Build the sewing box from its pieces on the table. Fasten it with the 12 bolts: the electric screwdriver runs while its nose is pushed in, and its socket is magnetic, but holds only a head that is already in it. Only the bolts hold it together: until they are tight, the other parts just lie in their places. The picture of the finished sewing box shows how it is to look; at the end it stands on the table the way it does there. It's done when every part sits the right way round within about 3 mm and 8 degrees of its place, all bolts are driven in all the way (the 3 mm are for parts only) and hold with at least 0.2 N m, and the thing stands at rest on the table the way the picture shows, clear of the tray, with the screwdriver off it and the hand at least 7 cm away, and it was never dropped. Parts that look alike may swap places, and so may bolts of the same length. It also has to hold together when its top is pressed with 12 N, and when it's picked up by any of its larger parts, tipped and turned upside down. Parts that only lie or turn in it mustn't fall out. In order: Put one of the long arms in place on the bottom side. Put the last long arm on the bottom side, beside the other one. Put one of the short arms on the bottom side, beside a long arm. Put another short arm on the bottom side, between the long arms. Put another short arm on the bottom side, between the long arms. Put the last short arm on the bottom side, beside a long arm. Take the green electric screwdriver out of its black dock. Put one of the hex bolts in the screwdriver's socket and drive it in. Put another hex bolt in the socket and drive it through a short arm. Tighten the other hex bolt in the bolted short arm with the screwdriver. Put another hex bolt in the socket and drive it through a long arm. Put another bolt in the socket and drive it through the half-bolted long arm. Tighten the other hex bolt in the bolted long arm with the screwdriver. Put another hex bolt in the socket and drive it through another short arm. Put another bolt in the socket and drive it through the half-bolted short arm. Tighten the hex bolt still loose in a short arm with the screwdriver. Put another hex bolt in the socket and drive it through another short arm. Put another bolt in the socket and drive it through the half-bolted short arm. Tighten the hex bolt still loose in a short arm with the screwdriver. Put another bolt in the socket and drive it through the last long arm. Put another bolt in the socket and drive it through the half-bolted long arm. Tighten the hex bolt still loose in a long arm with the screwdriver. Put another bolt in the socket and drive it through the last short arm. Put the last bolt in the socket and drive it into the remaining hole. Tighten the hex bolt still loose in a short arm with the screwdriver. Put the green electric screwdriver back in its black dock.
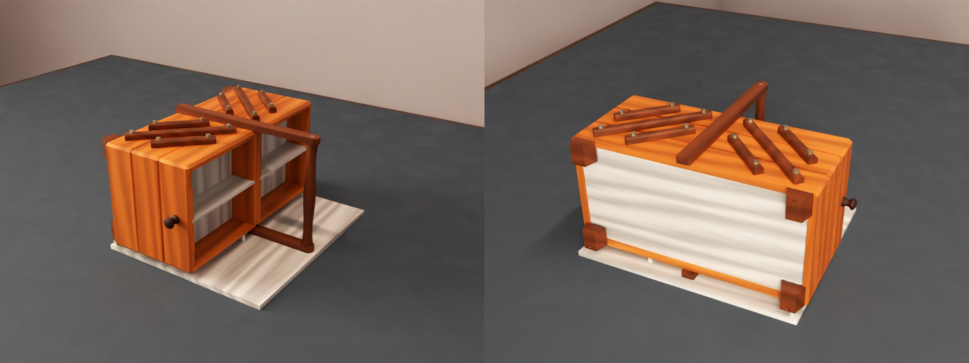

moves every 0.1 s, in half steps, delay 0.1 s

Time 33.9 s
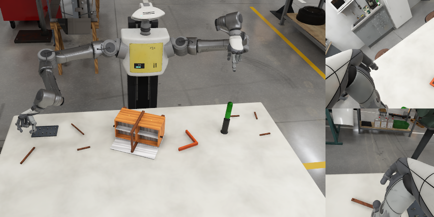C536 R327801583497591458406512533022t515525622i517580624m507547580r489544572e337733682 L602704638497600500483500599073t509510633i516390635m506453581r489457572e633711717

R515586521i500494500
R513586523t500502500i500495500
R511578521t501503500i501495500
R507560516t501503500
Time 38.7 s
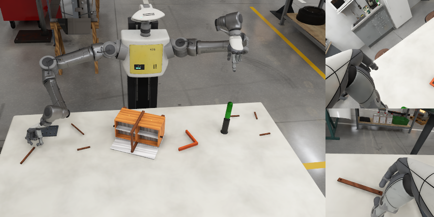C536 R330823587497591458406512533016t516528622i517574623m507547580r489544572e338744681 L602704638498600500483500599073t509510633i516390635m506453581r489457572e633711717

R493508455
R491510451500502500500
R489510453
R492512467
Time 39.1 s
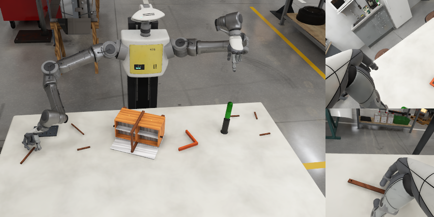C536 R328826576498591459407513534019t516526622i517576623m507547580r489544572e343750673 L602704638498600500483500599073t509510633i516390635m506453581r489457572e633711717

R497516484
R498514496
R498508502
R504504502
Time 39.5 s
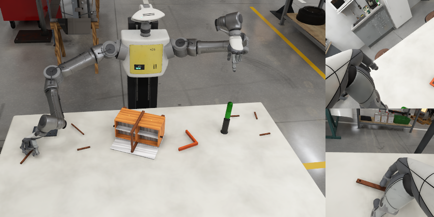C536 R327828573497591458407513534019t516526622i517575623m507547580r489544572e345753671 L602704638498600500483500599073t509510633i516390635m506453581r489457572e633711717

R512502499
R514502499i499501501
R514500499
R514498499i499501502
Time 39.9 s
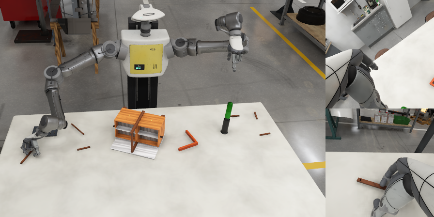C536 R329828573497591458407512534019t516526622i517575623m507547580r489544572e346754671 L602704638497600500483500599073t509510633i516390635m506453581r489457572e633711717

R512496499
R512494499
R512494499
R508496499i500499499
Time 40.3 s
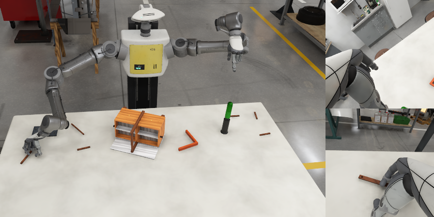C536 R331828572497591458407512534019t516526622i517576625m507547580r489544572e346754670 L602704638498600500483500599073t509510633i516390635m506453581r489457572e633711717

R504498500
R500502502
R496508504
R500504502
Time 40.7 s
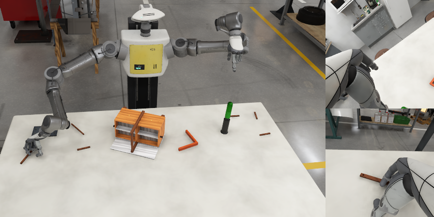C536 R332829572497591458407513534019t516526622i517575624m507547580r489544572e347754670 L602704638498600500483500599073t509510633i516390635m506453581r489457572e633711717

R508496501
R510494499
R510494499
R512492499
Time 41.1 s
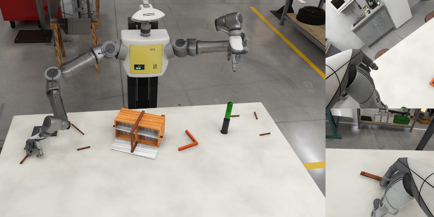C536 R333829571497591458407513534019t516526622i517575624m507547580r489544572e347755669 L602704638498600500483500599073t509510633i516390635m506453581r489457572e633711717

R512492499
R510496499
R508498501e505496492
R506494500
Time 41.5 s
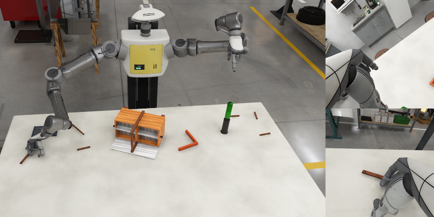C536 R336828571497591458407513534019t516526622i517575624m507547580r489544572e348754668 L602704638498600500483500599073t509510633i516390635m506453581r489457572e633711717

R502488502t500501500i500499500
R501484508t501504500i501495500
R503480516t500506499i501494498m500500499r500500499
R508482533t501516496i503484494m500500497r500500497
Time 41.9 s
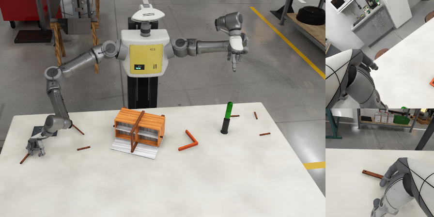C536 R336825572497591458407512534014t516529622i518572623m507547580r489544572e346752670 L602704638498600500483500599073t509510633i516390635m506453581r489457572e633711717

R511486549t502525491i504476488m500500496
R512488559t501520493i503481492r500500497
R512490561t498489504i497512506m500500503r500500502
R511494549t497486505
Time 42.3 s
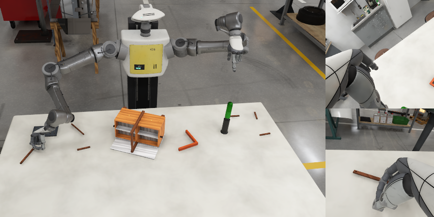C536 R339822584497591458407512534000t519544618i520557618m507547577r489544569e340748678 L602704638497600500483500599073t509510633i516390635m506453581r489457572e633711717

R508496533m500500502
R503498516m500500501
hold
hold
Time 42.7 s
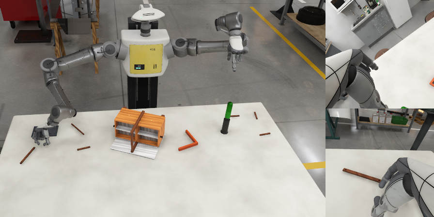C536 R340822588497591458407512534012t516531622i518571624m507547580r489544571e338746681 L602704638497600500483500599073t509510633i516390635m506453581r489457572e633711717

hold
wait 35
R500498500t500497500i500502500
R494500496t499495500i499505500
R485502487
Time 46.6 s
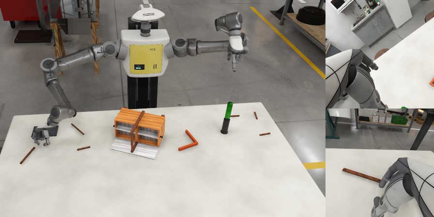C536 R339822587497591458407512534015t516529622i518573624m507547580r489544571e339746680 L602704638498600500483500599073t509510633i516390635m506453581r489457572e633711717

R475506476
R468508468e514510477
R464508464
R464508464498502500500
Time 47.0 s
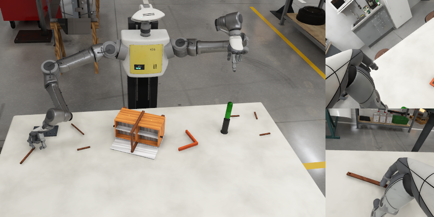C536 R332825579498591459407513534019t516526622i517576624m507547580r489544571e341748676 L602704638498600500483500599073t509510633i516390635m506453581r489457572e633711717

R466508466
R470508470
R481512481
R492514493
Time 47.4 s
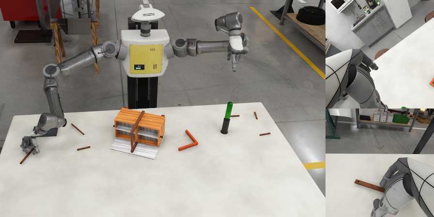C536 R326828573498591458407513534019t516526622i517576624m507547580r489544571e345752672 L602704638498600500483500599073t509510633i516390635m506453581r489457572e633711717

R498510500
R502506502
R508502501
R512500499
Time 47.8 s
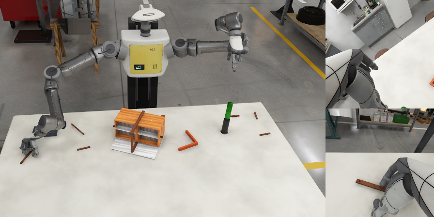C536 R327829573497591458407513534019t516526622i517576624m507547580r489544571e345754671 L602704638498600500483500599073t509510633i516390635m506453581r489457572e633711717

R514496497
R512494499
R512492499
R512492499
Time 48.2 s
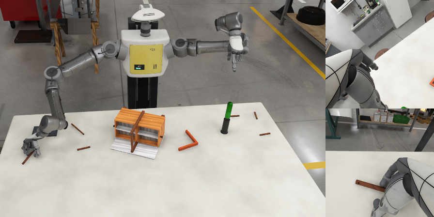C536 R330829572497591458407513534019t516526622i517576624m507547580r489544571e346754671 L602704638498600500483500599073t509510633i516390635m506453581r489457572e633711717

R512494499
R510494499
R506496500
R502500500
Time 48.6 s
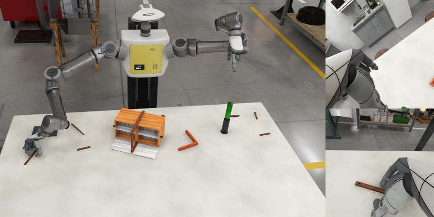C536 R332828572497591458407513534019t516526622i517576624m507547580r489544571e346754670 L602704638498600500483500599073t509510633i516390635m506453581r489457572e633711717

R498504502
R498506502
R502500502
R508494501
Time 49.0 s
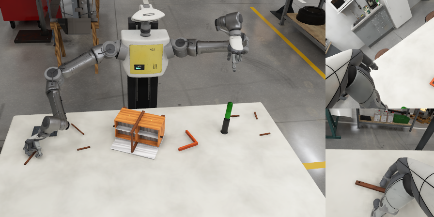C536 R332829572497591458407513534019t516526622i517576624m507547580r489544571e347755670 L602704638498600500483500599073t509510633i516390635m506453581r489457572e633711717

R510492499
R512492499
R512494499
R512496499
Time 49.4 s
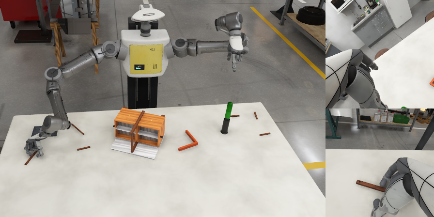C536 R334828571497591458407513534019t516526622i517576624m507547580r489544571e347755669 L602704638498600500483500599073t509510633i516390635m506453581r489457572e633711717

R510496499
R508496501e507496490
R504494502
R502488504t500502500i500497500
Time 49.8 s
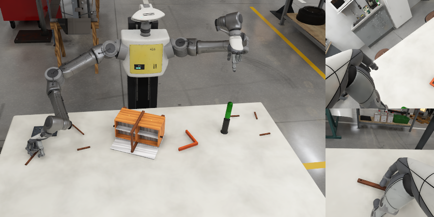C536 R335827571497591458407513534019t516526622i517576624m507547580r489544571e348754668 L602704638498600500483500599073t509510633i516390635m506453581r489457572e633710717

R503484510t500501500i500499499
R505480522t501509498i502490497m500500499r500500499
R509486541t502520494i504481492m500500497r500500497
R513490553t503528490i505474487m500500496
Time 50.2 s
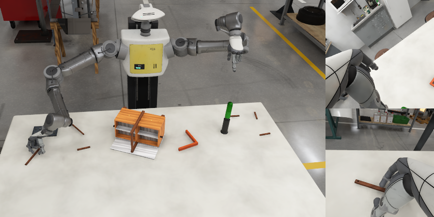C536 R337824576497591458407513534006t517535620i519566621m507547579r489544570e344751672 L602704638497600500483500599073t509510633i516390635m506453581r489457572e633711717

R512490559t499496502i498505503m500500499r500499500
R510490557i497514507m500500502r500500503
R507492543
R506494526m500500502e491486509
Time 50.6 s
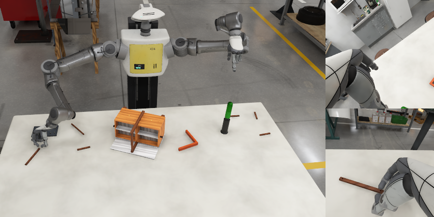C536 R339823587497590458407513534011t517532622i518570623m507547579r489544572e339747680 L602704638497600500483500599073t509510633i516390635m506453581r489457572e633711717

R503498514m500501502
hold
hold
hold
hold
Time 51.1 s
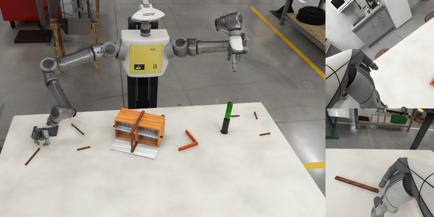C536 R339823588497591458407513534012t516531622i518571623m507547580r489544572e338746681 L602704638498600500483500599073t509510633i516390635m506453581r489457572e633711717

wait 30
Rt500501500
R496500496t500503500i500496500
R493502488t500506498i500495498m500500499r500500499
R488508471t501515495i502486494m500500496r500500497
R481512457t502523491i504479489
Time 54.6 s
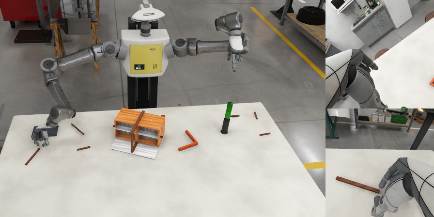C536 R338824585497591458407513534003t518537621i519565621m507547579r489544571e340748679 L602704638498600500483500599073t509510633i516390635m506453581r489457572e633711717

R475514448t501516494i503485493m500500496r500500497
R475516448t498490504i498510506m500500502r500499502
R481514459
R490514475r500500503
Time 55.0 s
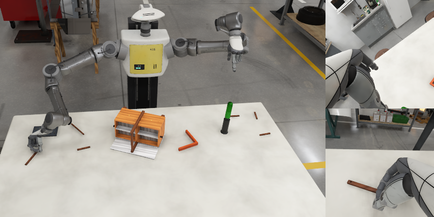C536 R333827575498591459407513534000t518542620i520560621m507547577r489543570e345753671 L602704638498600500483500599073t509510633i516390635m506453581r489457572e633711717

R495512490m500500502
R498508498
hold
hold
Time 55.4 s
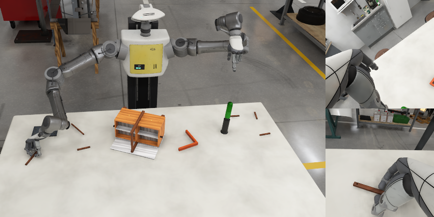C536 R332830572497591458407513534007t517535622i518568624m507547580r489544572e347755670 L602704638498600500483500599073t509510633i516390635m506453581r489457572e633711717

hold
hold
hold
hold
